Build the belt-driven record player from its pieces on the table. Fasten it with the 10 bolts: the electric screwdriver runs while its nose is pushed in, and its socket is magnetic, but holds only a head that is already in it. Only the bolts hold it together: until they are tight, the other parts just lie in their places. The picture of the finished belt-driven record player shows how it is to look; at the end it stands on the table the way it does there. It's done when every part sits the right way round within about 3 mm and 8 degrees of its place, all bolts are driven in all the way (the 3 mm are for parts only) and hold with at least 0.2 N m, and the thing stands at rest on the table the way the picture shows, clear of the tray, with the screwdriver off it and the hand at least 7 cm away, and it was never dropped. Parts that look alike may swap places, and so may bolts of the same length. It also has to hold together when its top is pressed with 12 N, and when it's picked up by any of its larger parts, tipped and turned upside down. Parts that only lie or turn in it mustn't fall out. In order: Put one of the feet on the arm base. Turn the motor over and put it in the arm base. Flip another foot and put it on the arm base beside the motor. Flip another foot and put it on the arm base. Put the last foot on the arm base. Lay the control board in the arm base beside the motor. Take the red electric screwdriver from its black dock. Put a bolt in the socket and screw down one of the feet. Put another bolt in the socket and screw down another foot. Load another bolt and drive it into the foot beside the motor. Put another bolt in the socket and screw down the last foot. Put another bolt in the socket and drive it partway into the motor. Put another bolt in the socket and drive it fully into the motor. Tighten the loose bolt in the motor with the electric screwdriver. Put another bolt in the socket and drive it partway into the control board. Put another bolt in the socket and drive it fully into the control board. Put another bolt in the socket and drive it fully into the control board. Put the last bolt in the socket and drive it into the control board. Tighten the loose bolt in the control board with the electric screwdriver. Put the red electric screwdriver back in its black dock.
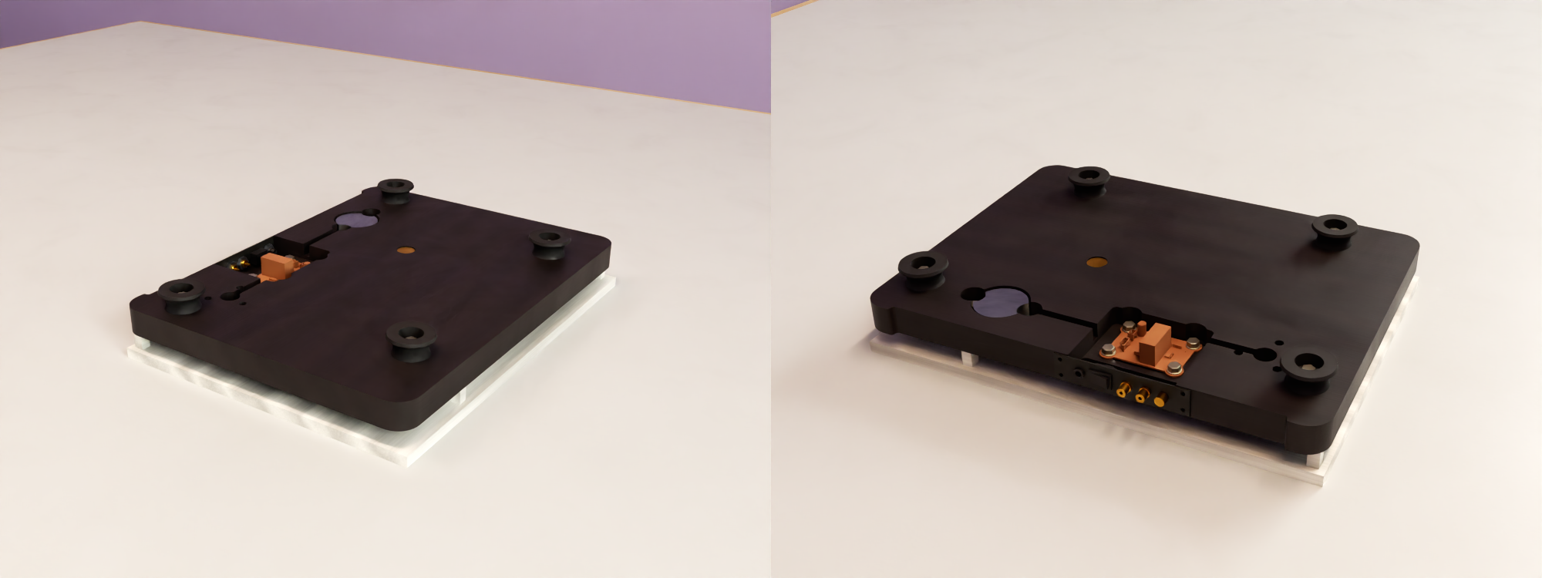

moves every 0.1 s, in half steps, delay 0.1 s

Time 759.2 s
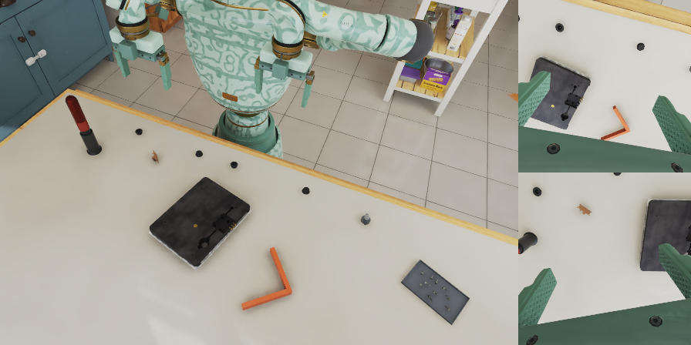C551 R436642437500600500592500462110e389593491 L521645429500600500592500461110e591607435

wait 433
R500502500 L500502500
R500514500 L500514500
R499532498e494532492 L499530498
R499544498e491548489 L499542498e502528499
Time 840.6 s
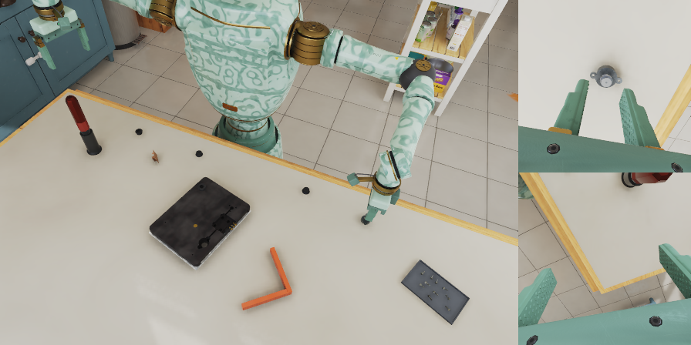C551 R368659483500600500444500417110e357628551 L591718392500600500536500593034e616645458

hold
hold
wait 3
L501498502500500500503
hold
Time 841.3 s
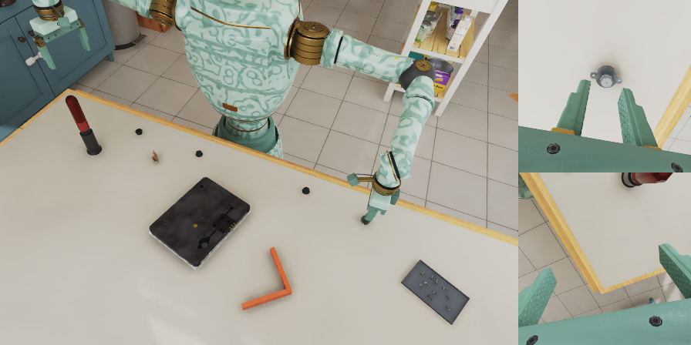C551 R368659483500600500444500417110e357628551 L591718392500600500536500593034e616645458

L500500500500500500496
L499508503
L500518504
L502526504
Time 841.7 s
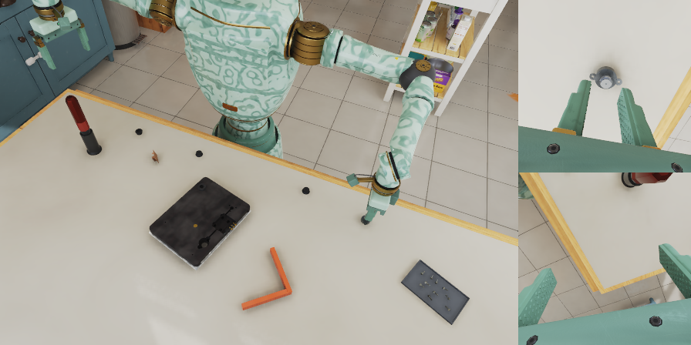C551 R368659483500600500444500417110e357628551 L591721393500600500536500593030e616646458

L500532500
L498526501
L499514503
L499504503
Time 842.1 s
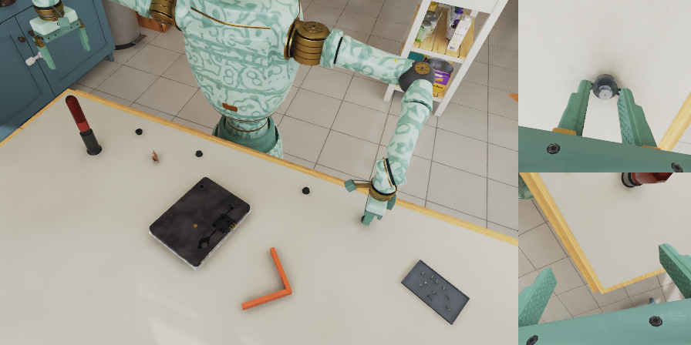C551 R368659483500600500444500417110e357628551 L591726393501600500536500593030e615646456

hold
L500500500
L500500500500498500494
hold
L500498500500500500494
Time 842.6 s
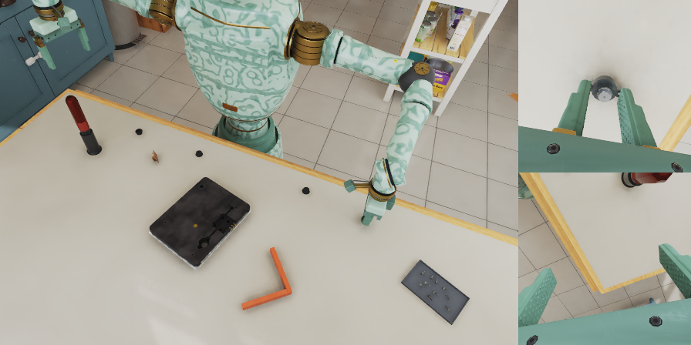C551 R368659483500600500444500417110e357628551 L590726393500600500535500594024e615646456

hold
L500498500498500501494
hold
L501500502500500500495
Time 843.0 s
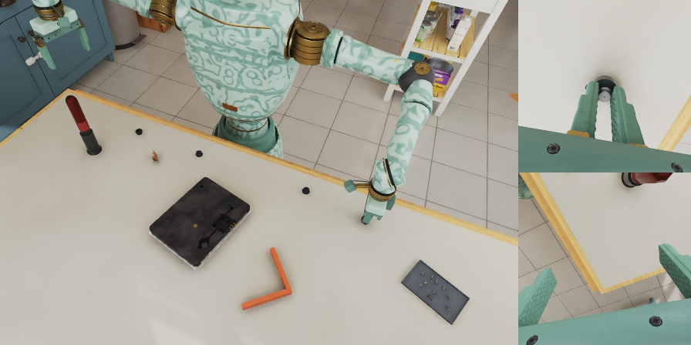C551 R368659483500600500444500417110e357628551 L590726393500600499535501594015e615646456

hold
L501500502500500500495
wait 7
L500498500
L501486502
L503470501
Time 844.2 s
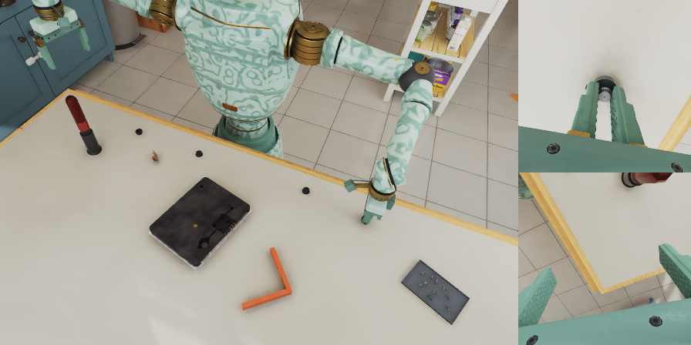C551 R368659483500600500444500417110e357628551 L591725393500600499535500594014e615646457

L503450501
L503434501
L500442500
L498460501
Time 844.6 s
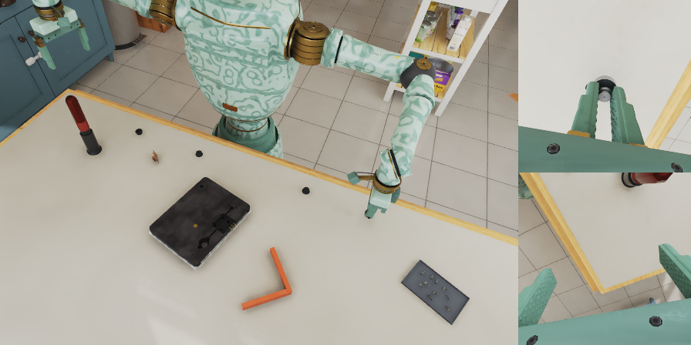C551 R368659483500600500444500417110e357628551 L591713393500600499535501594014e617645460

L498480501
L500490500
hold
hold
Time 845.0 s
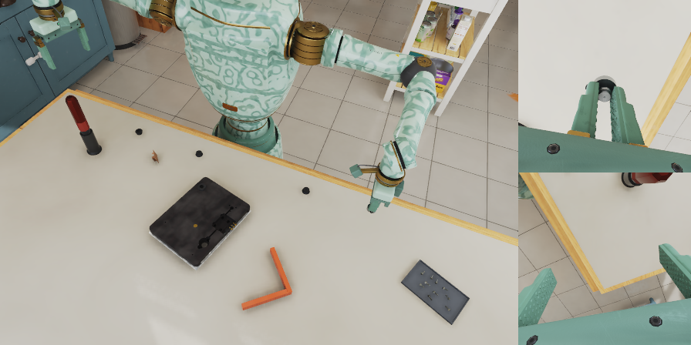C551 R368659483500600500444500417110e357628551 L591710393500600499535501594014e617645460

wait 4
B500502500
B501507500
B501515500
B502523500
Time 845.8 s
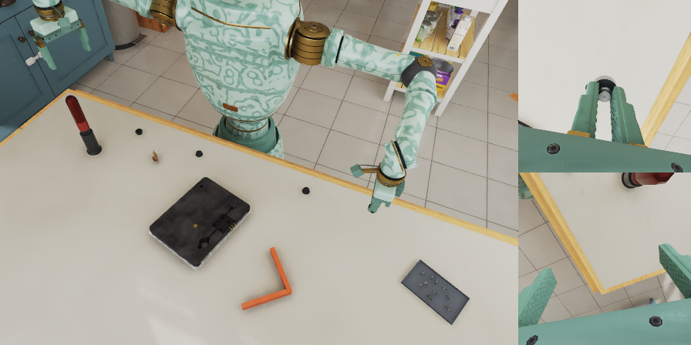C551 R370659482500600500444500417110e360628549 L593710391501600499535501594014e620645458

B503531500
B503538500
B503545500
B504550500
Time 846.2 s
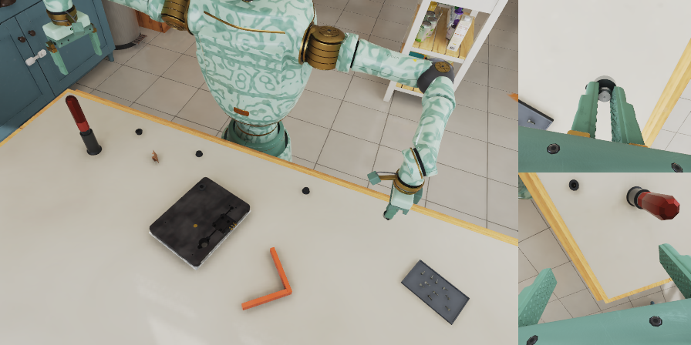C551 R382659476500600500444500417110e375628542 L605710385500600499535500594014e634645451

B505554500
B505558500
B505561500
B505562500
